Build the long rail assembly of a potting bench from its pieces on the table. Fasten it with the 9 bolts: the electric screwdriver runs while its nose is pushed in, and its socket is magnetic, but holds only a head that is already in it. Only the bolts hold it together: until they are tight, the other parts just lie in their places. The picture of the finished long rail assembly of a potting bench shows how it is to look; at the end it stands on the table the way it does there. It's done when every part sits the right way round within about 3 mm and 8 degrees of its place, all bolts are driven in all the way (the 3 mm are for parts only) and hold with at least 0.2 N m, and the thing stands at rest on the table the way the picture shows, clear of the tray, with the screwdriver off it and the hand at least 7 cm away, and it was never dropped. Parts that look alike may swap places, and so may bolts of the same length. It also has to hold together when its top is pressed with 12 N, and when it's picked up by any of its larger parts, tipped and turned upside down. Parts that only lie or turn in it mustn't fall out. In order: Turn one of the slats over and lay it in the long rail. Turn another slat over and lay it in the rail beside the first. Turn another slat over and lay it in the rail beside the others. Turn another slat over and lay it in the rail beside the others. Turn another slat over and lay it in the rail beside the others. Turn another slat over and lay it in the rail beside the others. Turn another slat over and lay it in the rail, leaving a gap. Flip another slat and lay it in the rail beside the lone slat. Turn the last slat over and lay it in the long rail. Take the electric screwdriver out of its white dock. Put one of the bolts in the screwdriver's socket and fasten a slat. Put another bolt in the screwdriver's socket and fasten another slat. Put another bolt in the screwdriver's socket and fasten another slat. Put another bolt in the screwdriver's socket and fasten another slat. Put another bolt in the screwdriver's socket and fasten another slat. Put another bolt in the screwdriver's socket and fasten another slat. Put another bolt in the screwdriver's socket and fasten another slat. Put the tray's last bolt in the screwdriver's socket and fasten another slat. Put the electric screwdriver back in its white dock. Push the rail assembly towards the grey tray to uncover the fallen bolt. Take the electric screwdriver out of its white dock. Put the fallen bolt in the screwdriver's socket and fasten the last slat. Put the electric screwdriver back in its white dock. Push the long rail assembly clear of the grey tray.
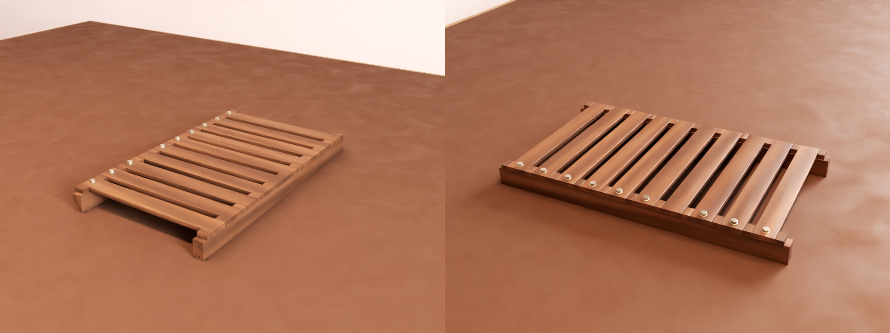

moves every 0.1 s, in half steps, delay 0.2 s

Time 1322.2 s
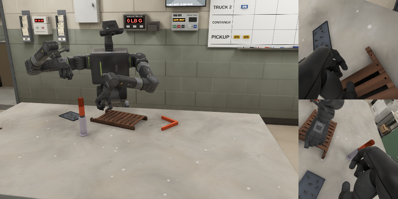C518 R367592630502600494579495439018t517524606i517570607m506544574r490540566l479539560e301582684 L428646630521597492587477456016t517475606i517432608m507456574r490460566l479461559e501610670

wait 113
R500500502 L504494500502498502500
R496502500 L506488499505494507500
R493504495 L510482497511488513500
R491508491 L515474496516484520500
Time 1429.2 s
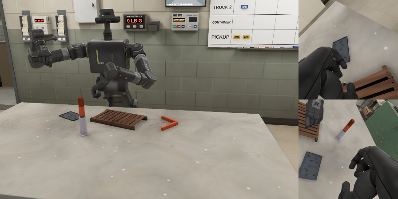C518 R336576649501600494560494420018t517524606i517570608m506543574r490540566l478539559e294575715 L422627629509599509592495461021t517478606i517428608m506457574r490460566l479461560e495602666

R502504502t501506498i501494498m500500497r500500497l501500497 L505484476524476515500t500504501i500497500
R502506502t501509497i502492497m500500497 L505482476524476515500t500503501i500497500
R502506502t501505499i501495499m500500497r500500497l500500497 L505482476524474517500t499504502i499496502
R502506502t500496502i499504502m500500502r500500502l500500502 L507484479524474517500t499504502
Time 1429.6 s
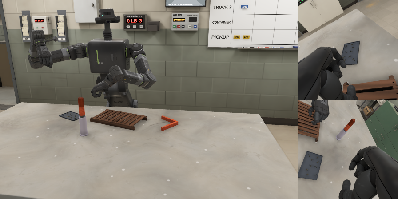C518 R337577649501600494560494420011t517528605i518565606m506543572r490540564l479540558e294576716 L422625626494596528597512479027t516483607i516424608m506457574r490460566l479461560e495603666

R502508502t500495503i499505503m500500504r500500502l500500502 L507486479524474515500t499503503i499497503
R502508502i499504502l500499502 L507486479524476515500t499502503i499497504
R502510502i500500501r500500501l500500502 L507484479524476515500t500504506i500496506
R502512504i500499500r500500501l500500501 L507484479524476515500t500504506i500497506
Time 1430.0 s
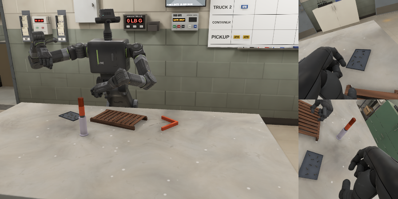C518 R337579649501600494559494420012t518528606i518567608m506543574r490540565l479539558e293577717 L422622622477588542597525501034t515487610i515419611m506457574r490460566l479461560e495604667

R502512504t500501499 L505484478524474515500i500497505
R502512502i500499500 L504486480526474517500t500503505i500497505
R502512500i500499499 L506486481526474517500i500497505
R502512500t500504499i501496498m500500498r500500499l500500499 L506486481524476515500t500503506i500497505
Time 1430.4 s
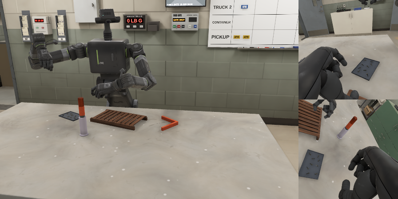C518 R337582650501600494560494420012t518528606i518566608m506543575r490540566l479539559e293578718 L422618618459575552591533523041t515491616i515414618m506457574r490460566l479461560e496606668

R502512502t500508498i501492497m500500497r500500497l500500497 L506488481524476515500t500502504i500498504
R502512502t501512495i502488495m500500497 L504486480524474517500t500503504i500497503
R502510502t501510496m500500497r500500497l501500497 L504486480526474517500t501502502
R502508502t499496502i499505503m500500502r500500502l500500502 L504486482524476515500t502505501i500497500
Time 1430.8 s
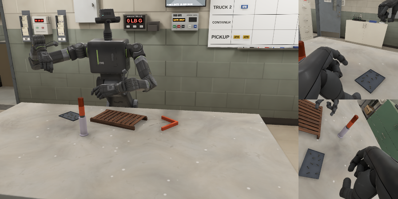C518 R337585650501600494559494420003t518533605i518560606m506543572r490540564l479539558e292579719 L422616614442560555581537546047t515495623i515410624m506457574r490460566l479461560e496609671

R502508500i498508505m500500502r500500502l500500502 L504486484524476515500t501504500
R502510500t499493504 L504486484524474515500t499505500i500496500
R502510502i500501501m500500502r500500502l500500502 L504488482526474515500i500498500
R502508504498500502500 L504488482526474517500t499505500i501496500e512518520
